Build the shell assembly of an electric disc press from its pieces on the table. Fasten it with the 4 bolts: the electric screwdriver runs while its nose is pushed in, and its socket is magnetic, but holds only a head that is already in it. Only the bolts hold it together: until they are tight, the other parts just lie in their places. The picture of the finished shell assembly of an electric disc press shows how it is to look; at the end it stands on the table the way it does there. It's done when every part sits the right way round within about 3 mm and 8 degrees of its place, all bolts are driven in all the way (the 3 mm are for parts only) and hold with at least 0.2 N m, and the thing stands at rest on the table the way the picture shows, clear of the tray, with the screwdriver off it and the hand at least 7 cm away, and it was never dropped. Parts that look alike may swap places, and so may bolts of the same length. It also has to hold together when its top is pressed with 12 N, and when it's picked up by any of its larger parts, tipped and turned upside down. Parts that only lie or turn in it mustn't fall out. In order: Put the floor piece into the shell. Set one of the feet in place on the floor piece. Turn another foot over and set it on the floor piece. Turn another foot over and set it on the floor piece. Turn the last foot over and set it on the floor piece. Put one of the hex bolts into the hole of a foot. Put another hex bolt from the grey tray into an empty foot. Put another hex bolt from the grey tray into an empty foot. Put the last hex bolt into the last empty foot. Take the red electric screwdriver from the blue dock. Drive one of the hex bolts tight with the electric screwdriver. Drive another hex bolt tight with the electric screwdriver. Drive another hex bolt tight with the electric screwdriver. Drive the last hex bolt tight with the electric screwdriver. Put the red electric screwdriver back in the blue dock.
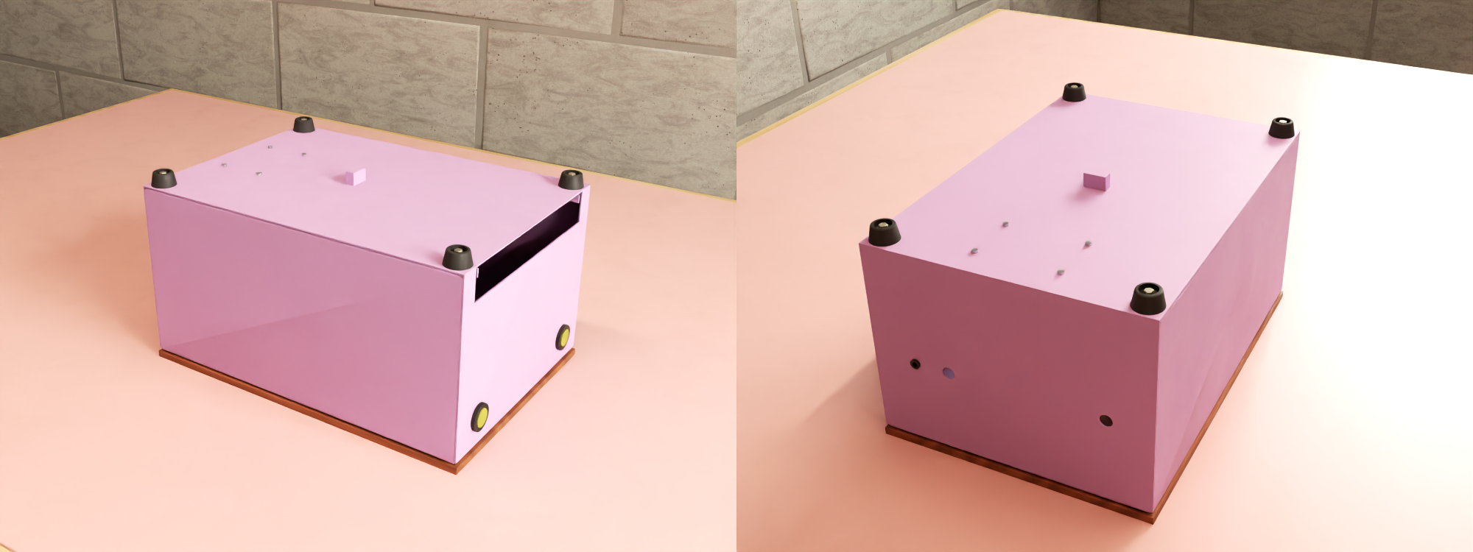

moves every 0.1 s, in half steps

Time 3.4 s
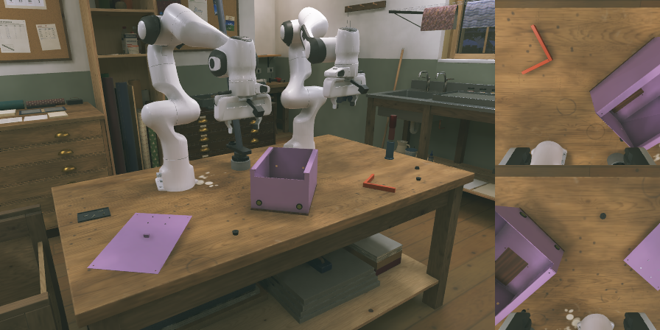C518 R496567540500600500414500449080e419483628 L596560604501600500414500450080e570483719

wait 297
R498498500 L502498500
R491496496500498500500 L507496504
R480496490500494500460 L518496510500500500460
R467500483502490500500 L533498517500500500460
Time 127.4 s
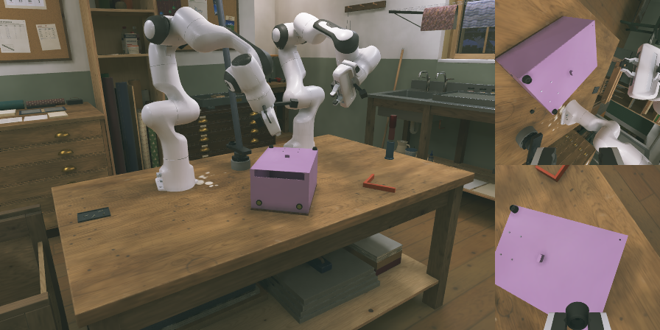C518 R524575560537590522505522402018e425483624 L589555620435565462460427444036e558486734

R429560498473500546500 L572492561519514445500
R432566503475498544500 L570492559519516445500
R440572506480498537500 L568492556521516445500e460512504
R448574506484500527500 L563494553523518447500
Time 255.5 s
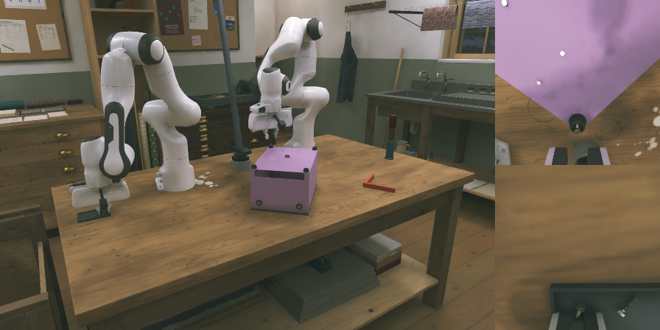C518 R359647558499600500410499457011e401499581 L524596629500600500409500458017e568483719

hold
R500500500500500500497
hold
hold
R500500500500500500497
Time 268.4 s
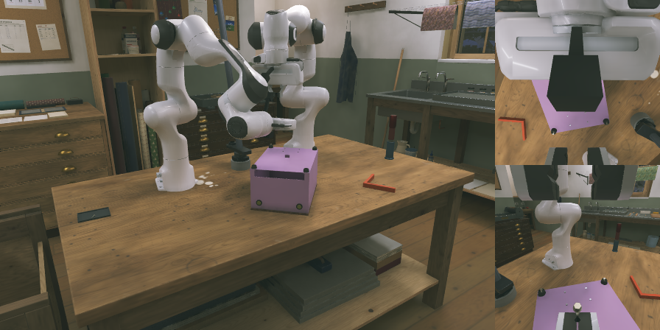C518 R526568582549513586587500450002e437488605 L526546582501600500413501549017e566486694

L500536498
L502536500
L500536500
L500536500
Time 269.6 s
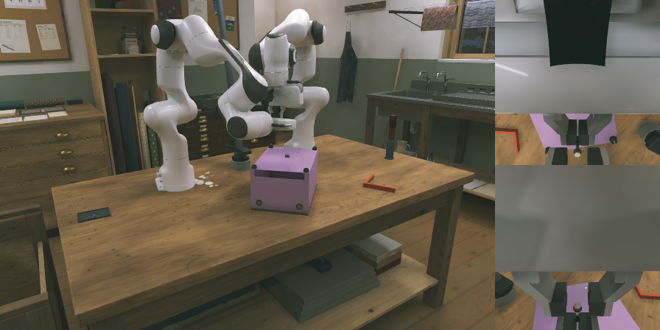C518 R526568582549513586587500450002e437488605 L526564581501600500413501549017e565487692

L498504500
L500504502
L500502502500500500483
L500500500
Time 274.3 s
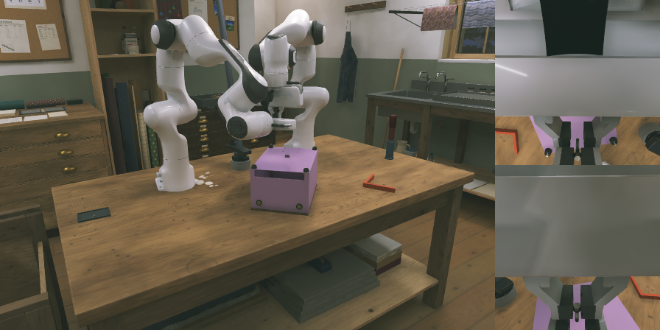C518 R526568582549513586587500451013e437488605 L526565581500600500413501549006e565487692

R493498486
R483496474
R471496464 L500500498
R457498451 L506504491498498502500
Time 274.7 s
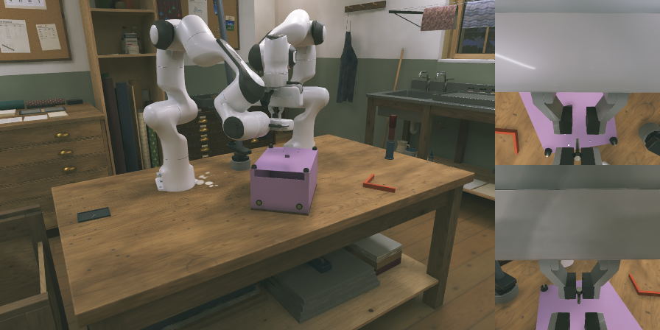C518 R522567577549513586587500451013e437488604 L526565581500600500413501549006e565487692

R444502444500500500505 L514510482498496502500
R430504441 L522520470496492501500
R418506443 L531528457493488503500
R409508445500500500497e496506481 L540536443489484502500
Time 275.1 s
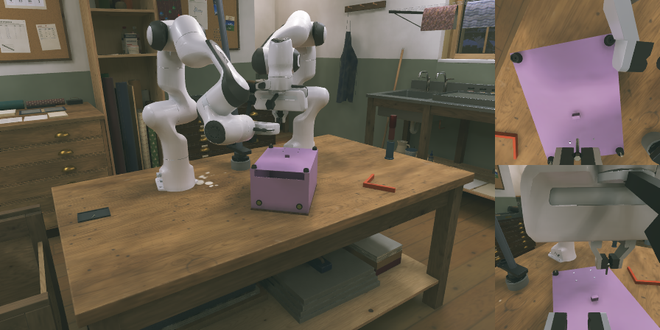C518 R510568566549513586587500450018e435489600 L529568576500600497411501545006e566489688

R406512451 L546540434487482504500
R403514456 L546548432487482504500
R398514459 L549552430489482504500
R397516463500498500500 L545558436489482504500
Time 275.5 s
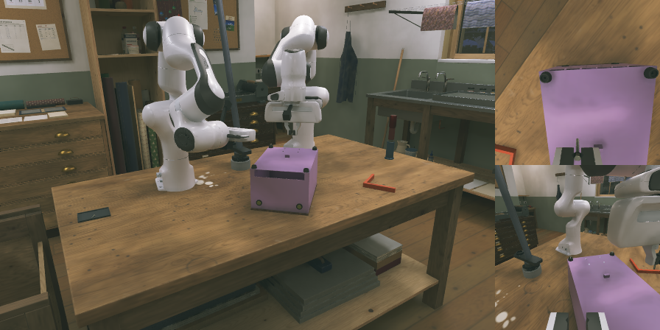C518 R487571555550513586586500450015e433490595 L540579561498599489405502532006e566493678

R396518467500498502500 L540562441489482504500
R396518471497498504500 L536564450489486504500
R397518474493498503500 L528564461491488502500
R396520479489498506500 L518556473493492503500e494524470
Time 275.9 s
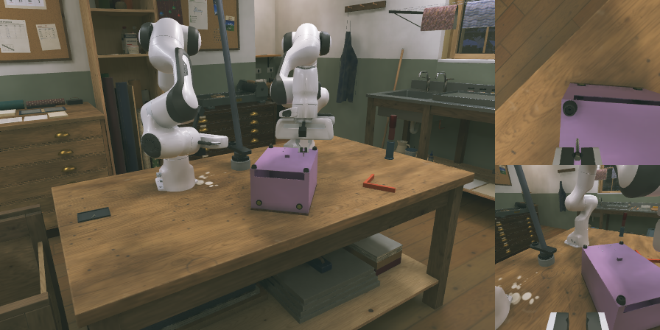C518 R464574548549516585587500450015e430492591 L548592550497598482402501521006e567499668

R395522483484498509500 L509546484496496501500
R397522486479498512500 L506530491
R398524488476498516500 L503518496
R398526490472500517500
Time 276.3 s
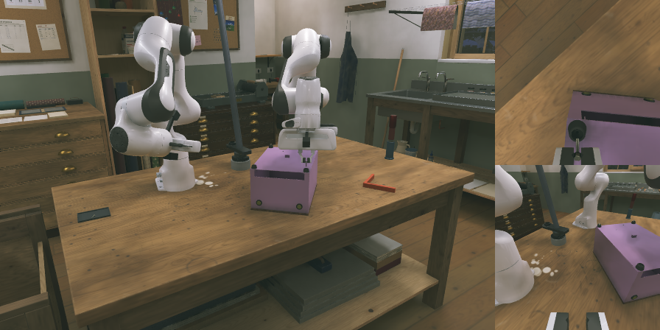C518 R442579545547532582587500450015e425491592 L549599547497598480402500519006e566502664

R400528492470500517500
R397528494470498518500
R397530496470498518500
R396534500468500518500
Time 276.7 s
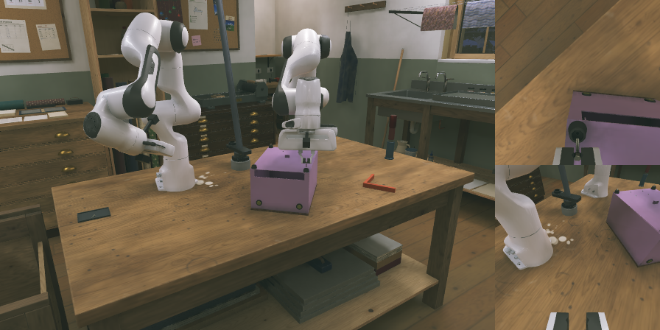C518 R420585544542554573587500450015e418488598 L549599547497598480402500519006e566502664

R400536503468500518500
R399538506468498518500
R398540508467498520500
R398544510467500520500
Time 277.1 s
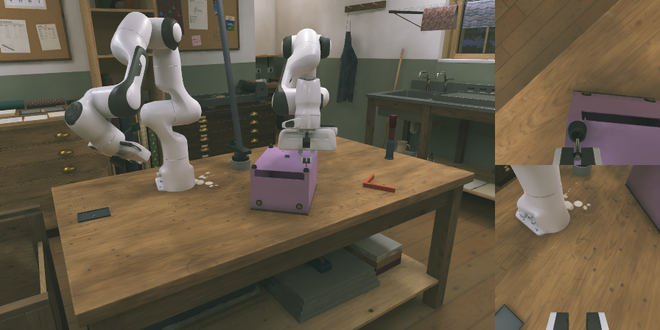C518 R398593545534573559587500450015e411486606 L549599547497598480402500519006e566502664

R402546511467500520500
R404550514466500520500
R407554514465500522500
R411558515463500521500
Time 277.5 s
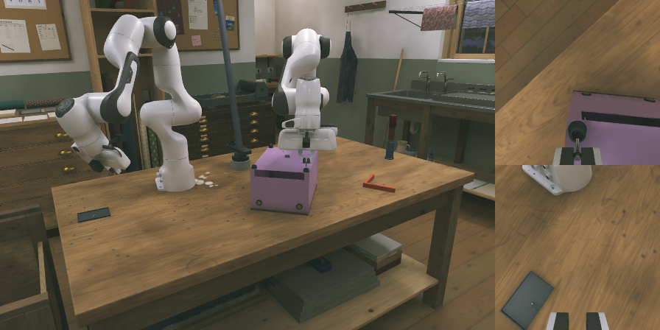C518 R378603548523589540587500450015e407485613 L549599547497598480402500519006e566502664

R417564516463498523500
R424570515463500523500
R432578513463500521500
R443582511466500518500
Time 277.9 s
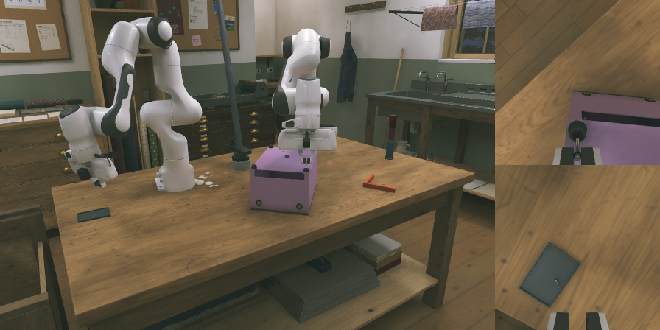C518 R361618551510598516587499450015e405485611 L549599547497598480402500519006e566502664

R451580511472500517500
R463568511481500515500e510528410
R478552510490500510500e483524444
R487542506493502507500
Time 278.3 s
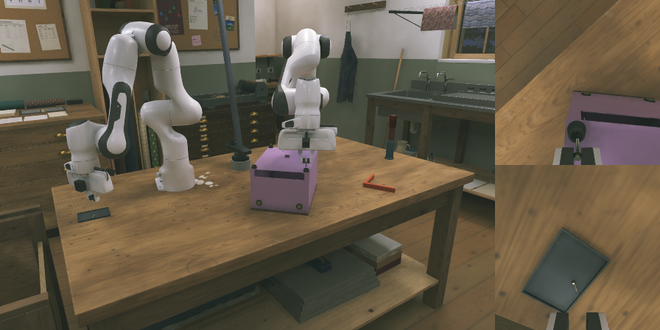C518 R354631554502600502587499451015e406490594 L549599547497598480402500519006e566502664

R491534502 L500500500
R493528503498500502500
R496516499
hold
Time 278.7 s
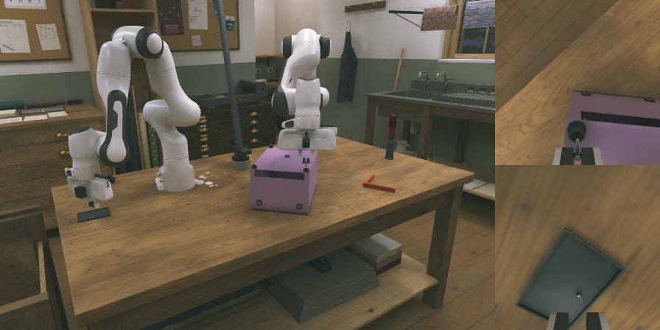C518 R352638554500600500587500451015e399493591 L549599547497598480402500519006e566502664

hold
hold
hold
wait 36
L501504496517500497500
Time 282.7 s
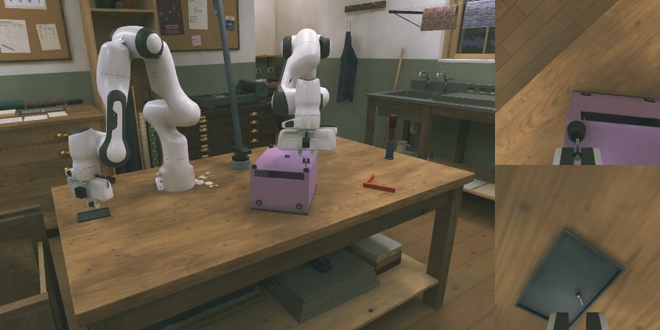C518 R352638554500600500587500451015e399493591 L549599547497598480402500519006e566502664

L501508494538500493500
L501510496534500492500
L500506498
L500504500502500498500
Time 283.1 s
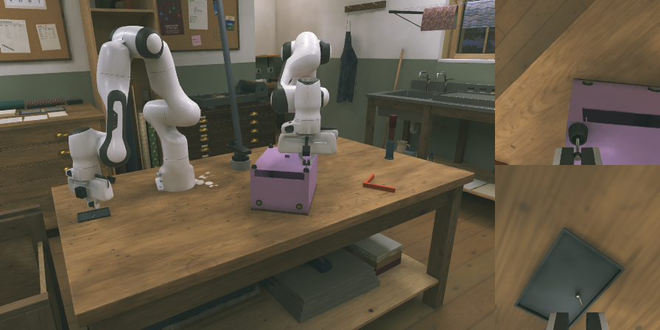C518 R352638554500600500587500451015e399493591 L549601547501600499402501519006e565508658

L500506500
hold
L500504500
L500502500
